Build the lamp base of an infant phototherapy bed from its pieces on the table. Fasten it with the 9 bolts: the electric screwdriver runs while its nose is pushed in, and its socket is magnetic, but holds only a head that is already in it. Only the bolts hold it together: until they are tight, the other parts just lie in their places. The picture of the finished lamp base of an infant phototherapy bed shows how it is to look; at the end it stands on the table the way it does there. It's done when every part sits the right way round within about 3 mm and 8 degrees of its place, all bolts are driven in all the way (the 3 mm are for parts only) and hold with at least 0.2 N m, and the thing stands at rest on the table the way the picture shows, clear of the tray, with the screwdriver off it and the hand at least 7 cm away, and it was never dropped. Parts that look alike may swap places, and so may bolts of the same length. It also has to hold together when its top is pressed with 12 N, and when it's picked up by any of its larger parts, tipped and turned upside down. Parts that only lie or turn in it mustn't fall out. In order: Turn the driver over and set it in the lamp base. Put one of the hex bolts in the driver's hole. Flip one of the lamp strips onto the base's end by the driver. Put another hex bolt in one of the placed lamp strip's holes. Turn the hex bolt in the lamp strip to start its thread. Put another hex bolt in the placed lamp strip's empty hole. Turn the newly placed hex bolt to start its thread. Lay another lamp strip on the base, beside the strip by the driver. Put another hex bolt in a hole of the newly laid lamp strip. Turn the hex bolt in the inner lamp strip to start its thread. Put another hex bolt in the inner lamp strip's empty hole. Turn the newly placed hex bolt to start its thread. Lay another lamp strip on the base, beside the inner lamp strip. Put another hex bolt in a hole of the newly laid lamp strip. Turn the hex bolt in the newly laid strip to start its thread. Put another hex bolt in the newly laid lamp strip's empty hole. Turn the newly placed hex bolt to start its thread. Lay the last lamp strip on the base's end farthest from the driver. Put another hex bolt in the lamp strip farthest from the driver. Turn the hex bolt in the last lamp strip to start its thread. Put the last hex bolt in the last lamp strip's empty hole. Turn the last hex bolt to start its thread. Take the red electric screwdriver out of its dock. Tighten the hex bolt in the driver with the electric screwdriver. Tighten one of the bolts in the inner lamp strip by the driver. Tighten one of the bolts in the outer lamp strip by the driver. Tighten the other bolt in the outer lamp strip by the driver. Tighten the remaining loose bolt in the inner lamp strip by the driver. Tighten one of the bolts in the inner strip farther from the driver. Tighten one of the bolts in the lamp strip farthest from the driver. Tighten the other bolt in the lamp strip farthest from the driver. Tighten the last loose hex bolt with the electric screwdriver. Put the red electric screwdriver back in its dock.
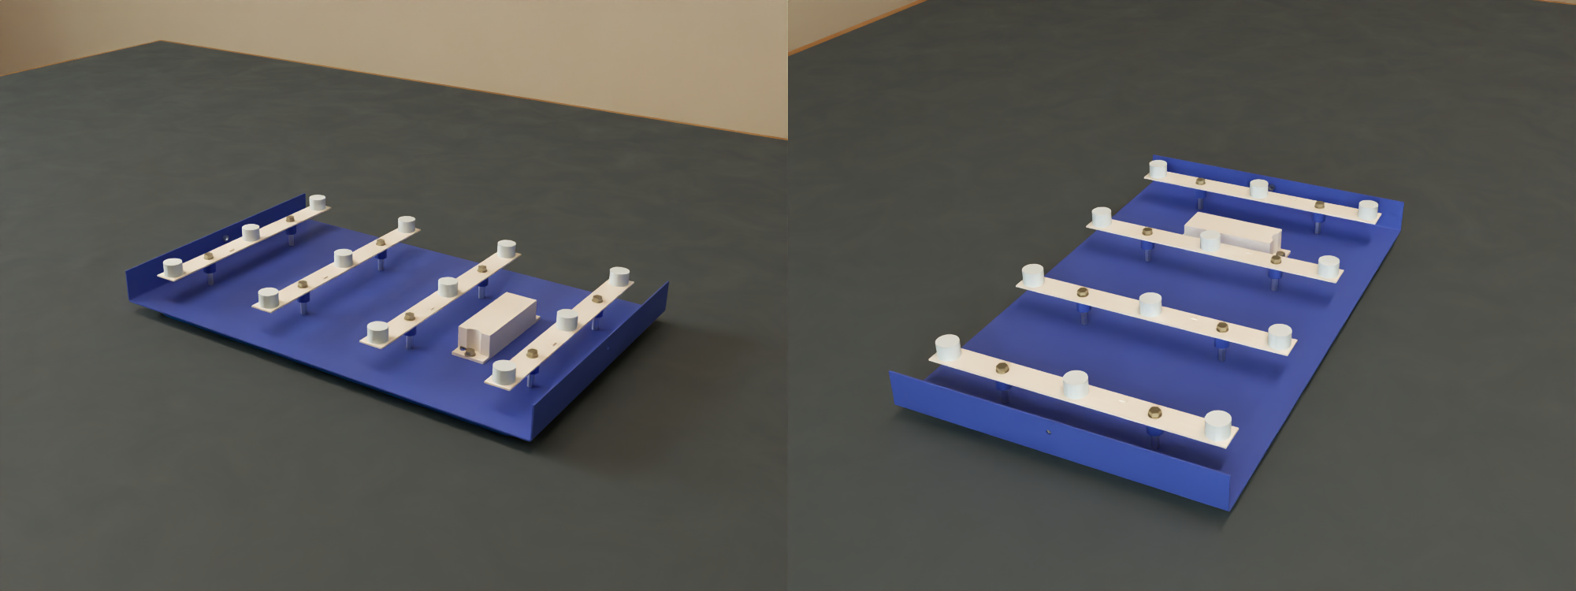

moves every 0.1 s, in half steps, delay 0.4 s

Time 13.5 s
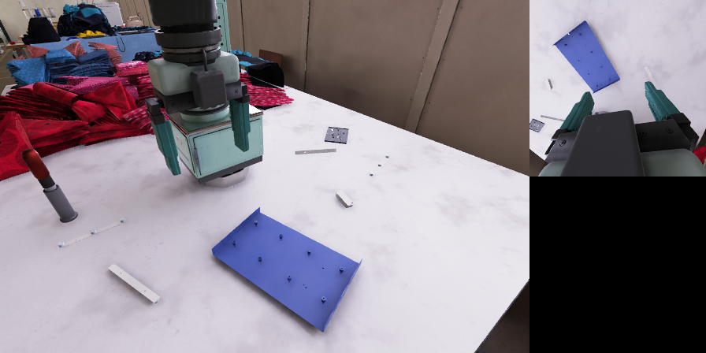C535 R480546332500600500417500444094e462461407

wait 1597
R504502504
R509508511502502498500
R521516523506504494500
R536526540511506489500
R549536555513506487500
R560544566515508485500
R566548572515508487460
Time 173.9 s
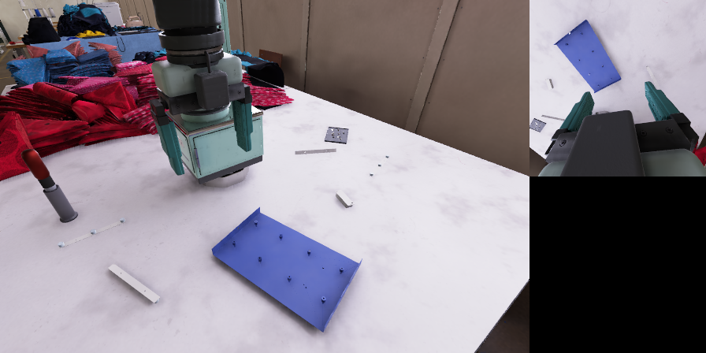C535 R481547333501600501416501445094e463461407

R565548574515510487460
R565548574513510489460
R565554574509510489460
R567556574503510490464
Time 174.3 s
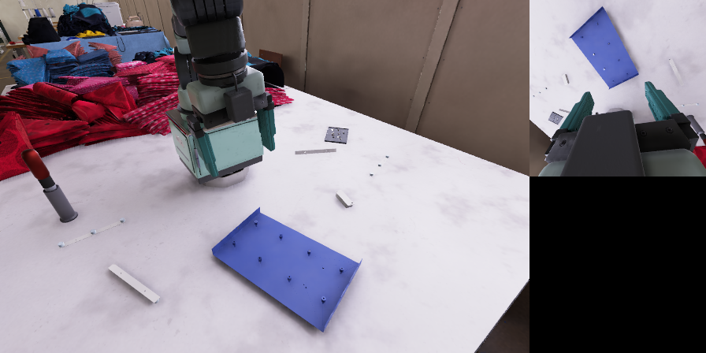C535 R492555345510599510415514450094e463460408

R564556570495510490500
R564556568487510489500
R560556564483512489500
R560556564479512489500
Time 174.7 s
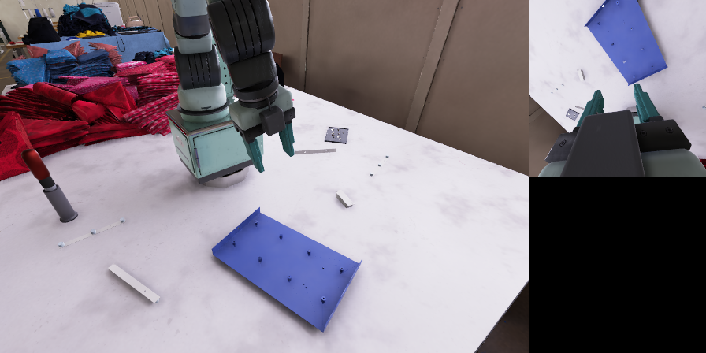C535 R505566360519597516413524457054e466460409

R556556560475514490500
R557558558472512492500
R560560560472512492500
R560560558472510494500
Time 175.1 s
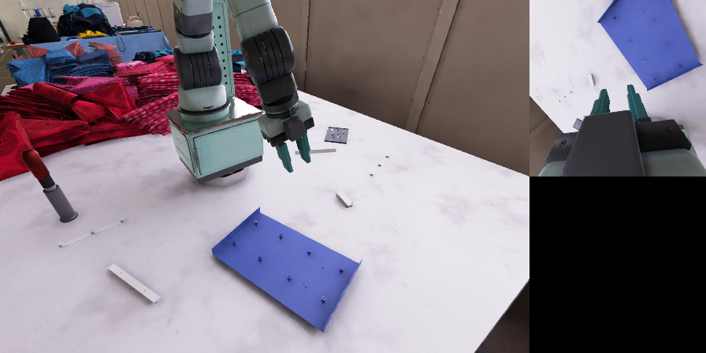C535 R518578374527596505412527462034e470459412

R558562558468510496500
R558566558466508498500
R557568558464506498500
R557568556464506500500
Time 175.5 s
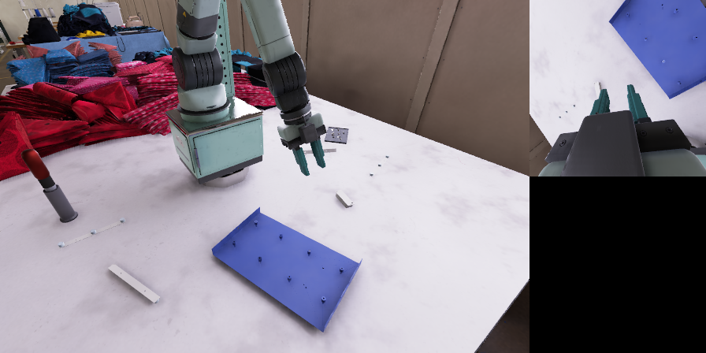C535 R532591388532593483410525465034e482463412

R557566558462506502500
R557564558460508501500e628600574
R553560553460508503500
R549560551462508504500
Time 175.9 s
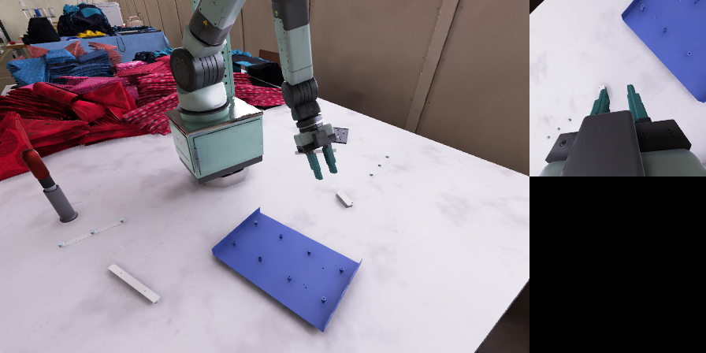C535 R542603398532587462408518464034e500472414

R541554543468506504500
R528544528478504503500
R515530517488502501500
R507518508
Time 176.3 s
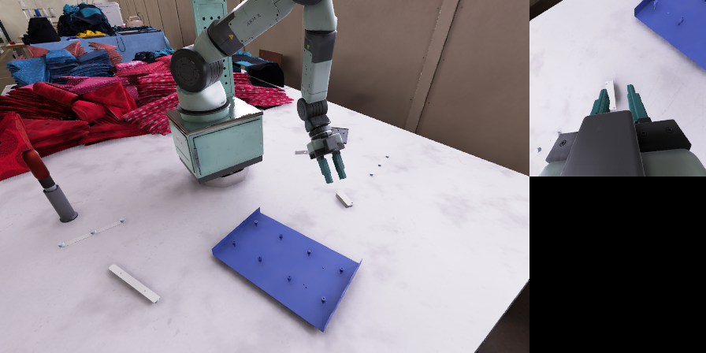C535 R553617410528573438406507466034e525491428

R502508502498500500500
R502502500
hold
hold
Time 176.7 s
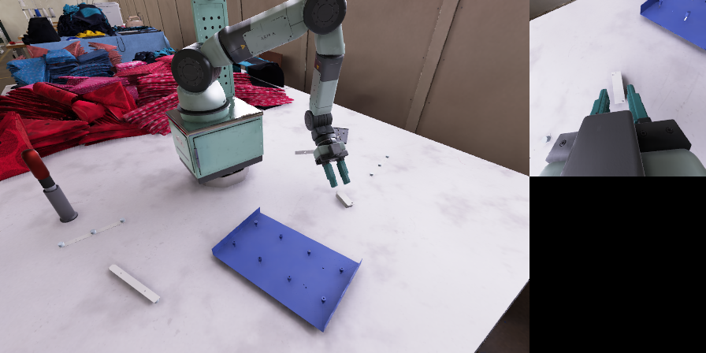C535 R558625415525564428405501468034e536507441

hold
hold
hold
hold
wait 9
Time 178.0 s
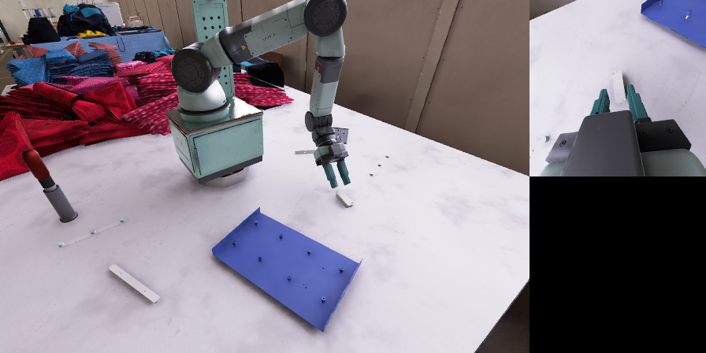C535 R558625415525564427405500468034e537508441

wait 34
R500502500
R498506500
R498510500
R498510500
R500510500
R500510500
R502512500
R502510500
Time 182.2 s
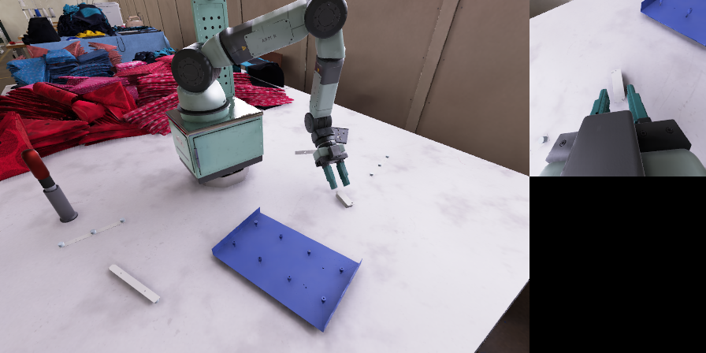C535 R558626415525564427405501468034e537509441

R502510500
R500510498
R500510498
R500510500
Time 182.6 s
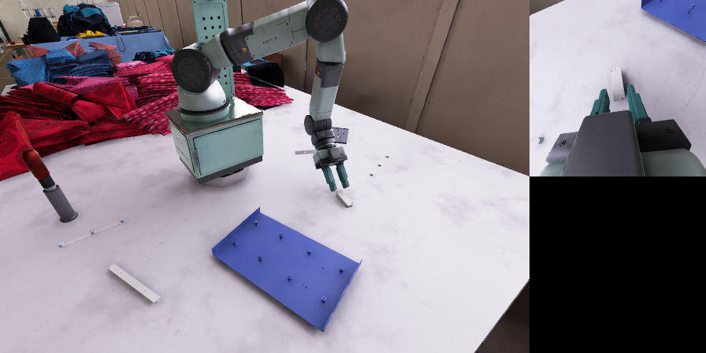C535 R558629415525564427405500468034e538511442

R500508500
hold
hold
hold
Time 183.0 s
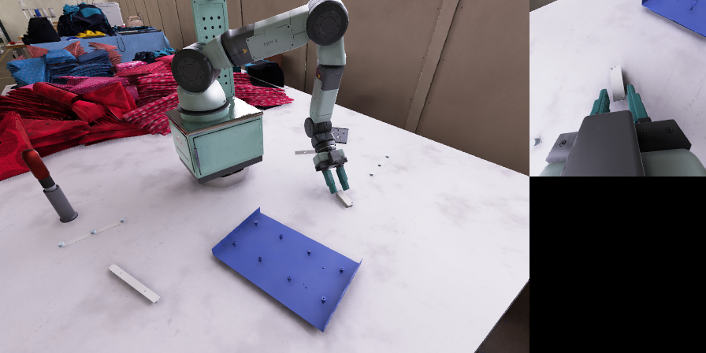C535 R558631415525564427405500468034e539513442

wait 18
R500500500500500500496
hold
hold
R500500500500500500506
R500500500500500500506
R500500500500500500506
R500500500500500500506
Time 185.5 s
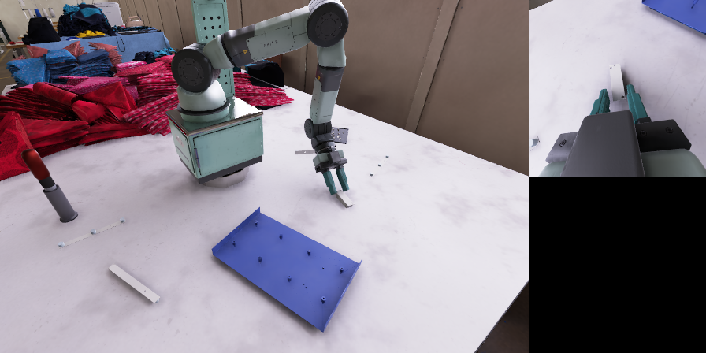C535 R558631415525564427405500468033e539514442

R500500500500500500506
R500500500500500500506
hold
hold
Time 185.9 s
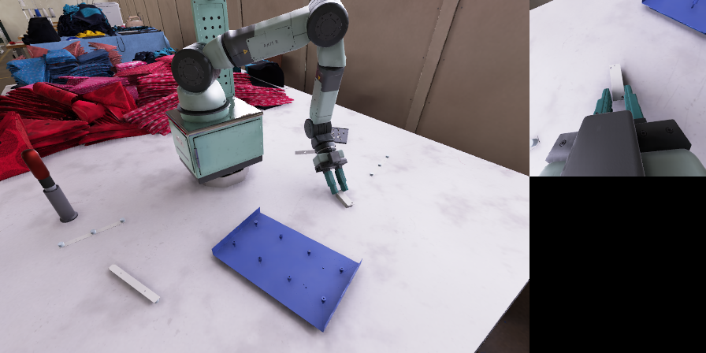C535 R558631415525564427405500468025e539514442

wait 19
R500498500
R498492502
R498486502498500502500
R500476500496494508500
R504472498491484515500
R506472498486470527500
R506476498482460537500
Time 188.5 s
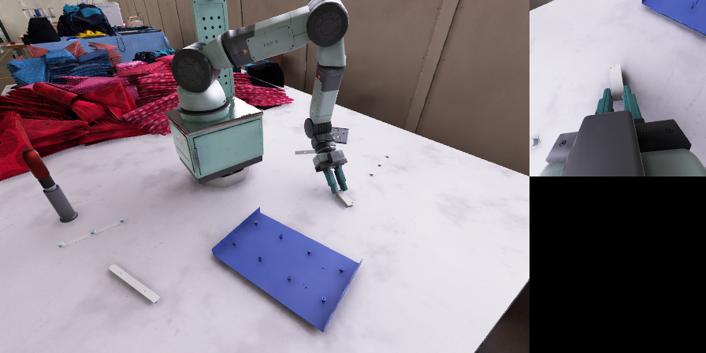C535 R558631415525564427405500468022e539513442

R506482496479454545500
R504488494479452547500
R504490496477450549500e497492516
R504490496475450549500
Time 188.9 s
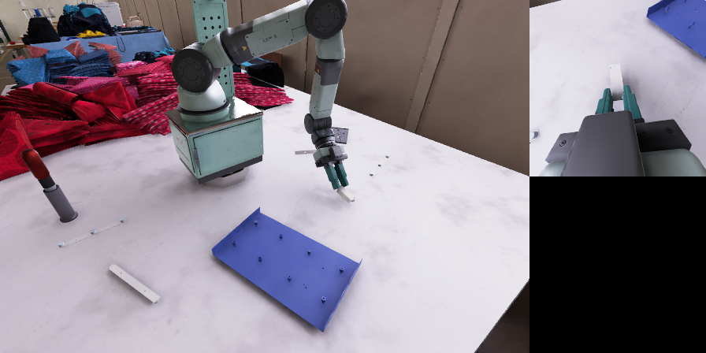C535 R559626415526562426410488458022e538509444

R504490498473452546500
R504492498473452546500
R502492498473452548500
R502492498471452548500
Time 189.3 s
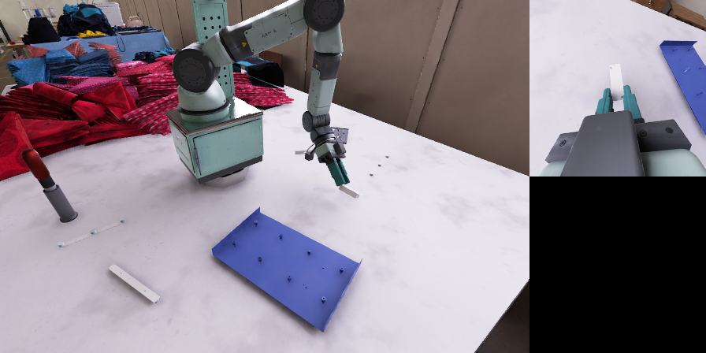C535 R560623414531560427438454436022e537506448

R502492498471452546500
R502494498469452546500
R500494496469454546500
R500496496467454546500
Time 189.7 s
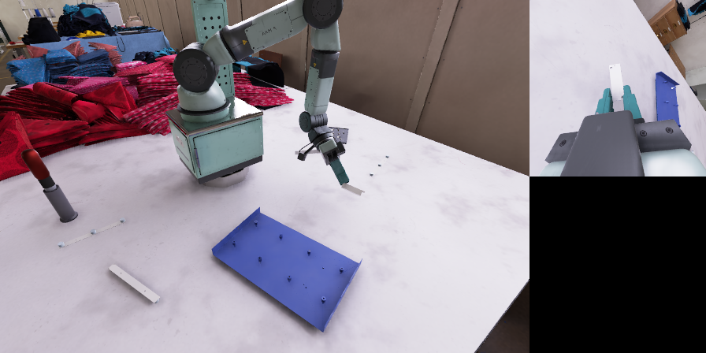C535 R560621414537557427487425435022e536506455

R500496496467456546500
R500498496465454546500
R498496496465456546500
R498496496465456544500e498512530
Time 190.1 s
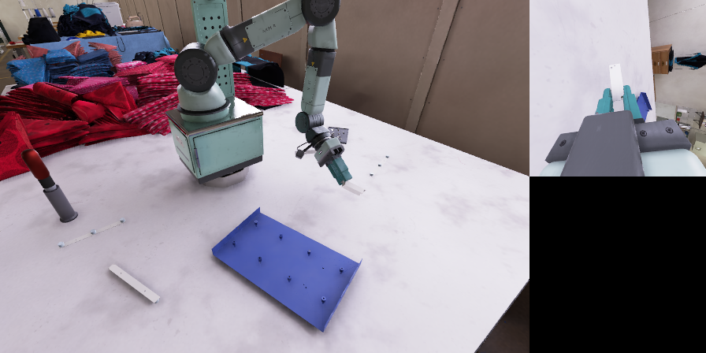C535 R561620413543555428528417453022e536506460

R500496496463456544500
R498498494461456546500
R498500494461458544500
R501500492461458544500
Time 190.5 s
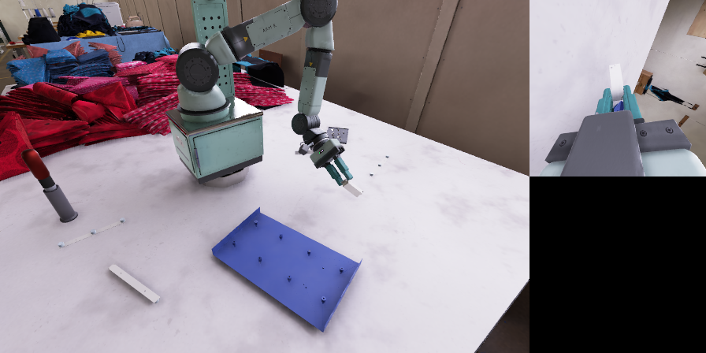C535 R561619412549552430568427492022e535508469

R501500492461458542500
R499500492461460540500
R496504494464464536500e498532532
R496508498472472530500
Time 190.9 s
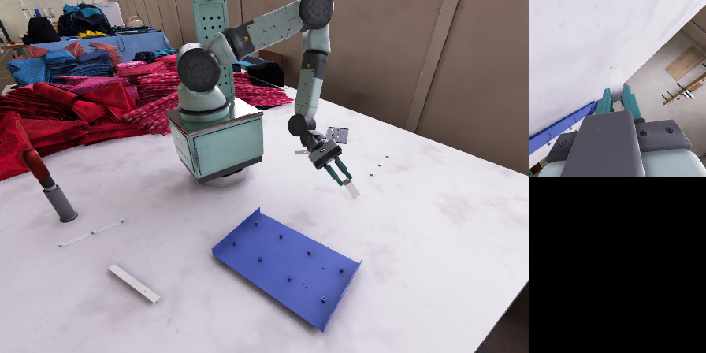C535 R560619411553550432582451528022e535512475

R496516502489482523500
R491522509504488524500
R481526517524496530500
R472532526540500539500
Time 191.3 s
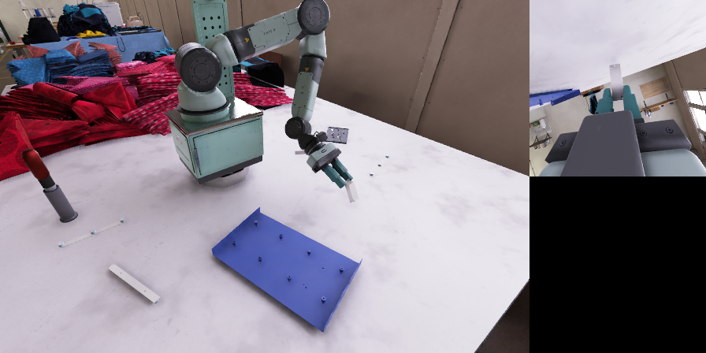C535 R560619410559548435578487561022e534518483

R470538528551500547500
R472538528557500550500
R476538525559500552500
R483536521557500552500
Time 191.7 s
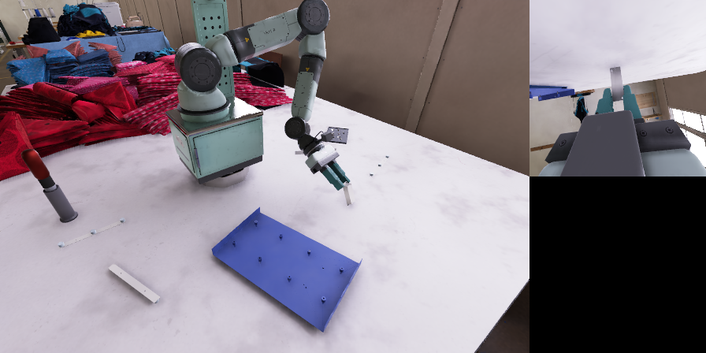C535 R558623412556558440573500568022e534515481

R489532513551500547500
R494522508544500539500
R498512504532500528500
R500506502521502517500
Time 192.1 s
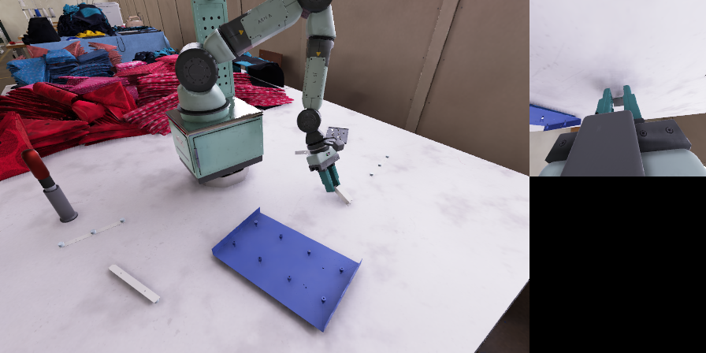C535 R553630417530590468573500568022e533499457

hold
hold
hold
hold
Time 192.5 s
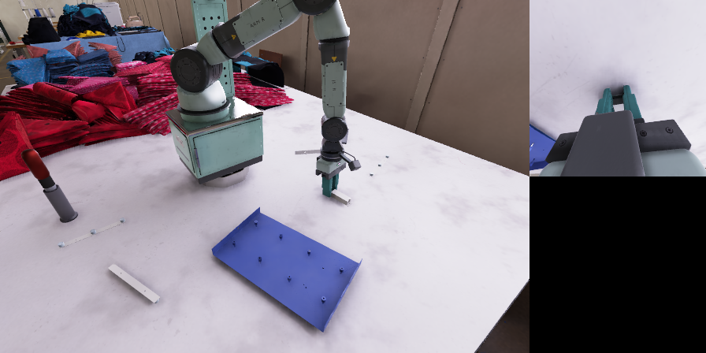C535 R551635419503600496573500569022e530498429

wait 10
R500500500500500500515
R500500500500500500512
hold
hold
hold
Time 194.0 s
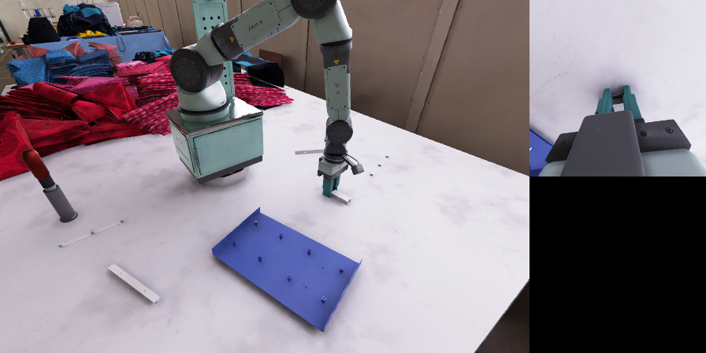C535 R551636419500600500573500568022e529498425

hold
hold
hold
hold
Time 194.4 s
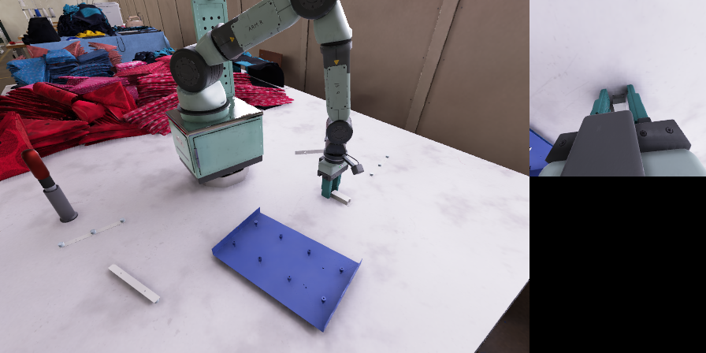C535 R551636419500600500573500568034e529499425

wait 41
R500498498
R502496494
R511494489
R519494481502500500500
R524496475e499506484
R526498472502500502500
R521500477
R515500483502500500500
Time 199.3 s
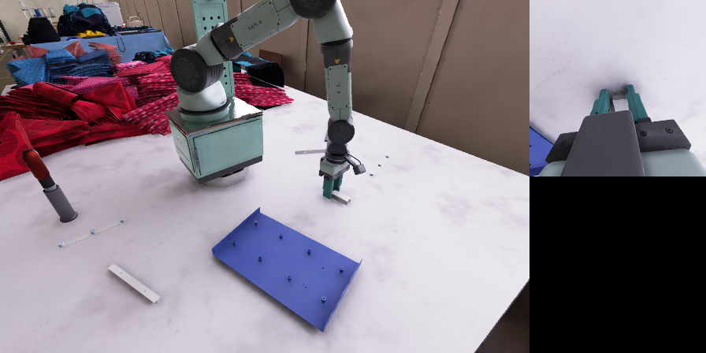C535 R553635417500600500573500568034e528498423

R508500493
hold
hold
R500500500
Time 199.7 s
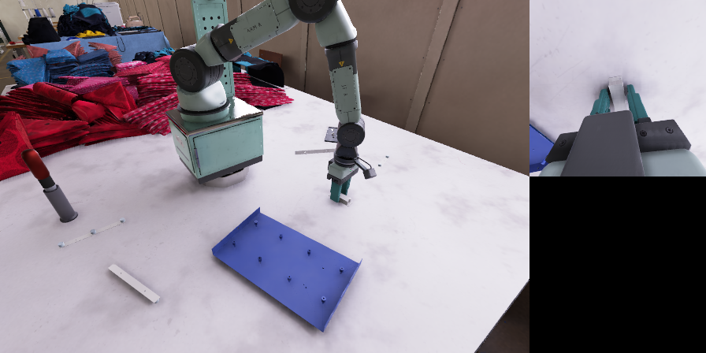C535 R557635413499600501573500568034e528500421

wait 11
R500500500500500500466
hold
hold
hold
hold
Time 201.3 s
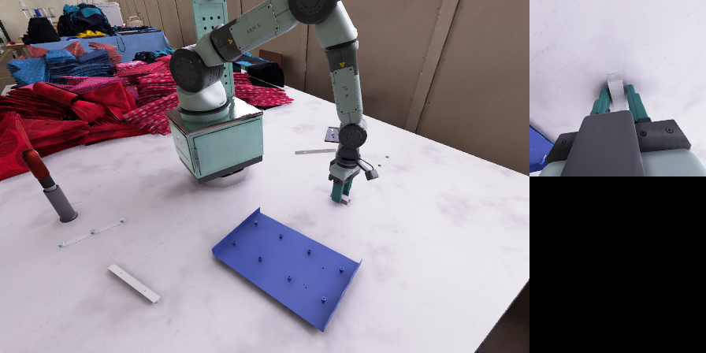C535 R558634412500600502573499568034e528500420

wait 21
R500498500
R498494500
R498482500
R500468500
R497458492500506500500
R491454481500512500500
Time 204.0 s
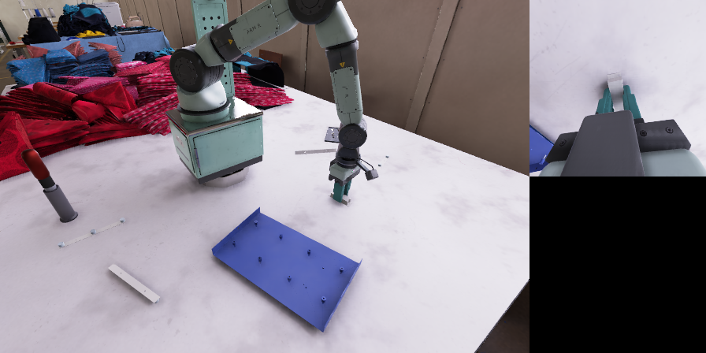C535 R558634412500600502573499568021e528500420

R480458461500522500500
R472466438500534500500
R465476420500546502500
R461488413500550502500e474494462
